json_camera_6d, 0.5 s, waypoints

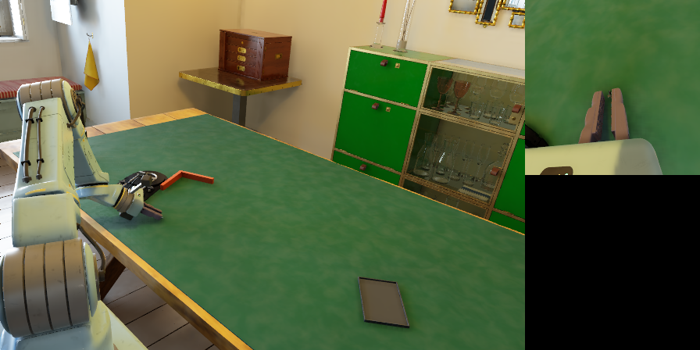R -303 115 1188, 78 44 45, 26 42 -87, 12. Base. Camera 640, 8 -91 -42
{"arm": {"position": [-0.303, 0.115, 1.188], "rotation": [0.573, -0.793, -0.208, 0.262, 0.418, -0.870], "gripper": 0.012}, "base": [0.000, 0.000, 0.000]}

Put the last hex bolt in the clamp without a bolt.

{"arm": {"position": [-0.301, 0.119, 1.190], "rotation": [0.572, -0.794, -0.207, 0.267, 0.419, -0.868], "gripper": 0.012}, "base": [0.000, 0.000, 0.000]}
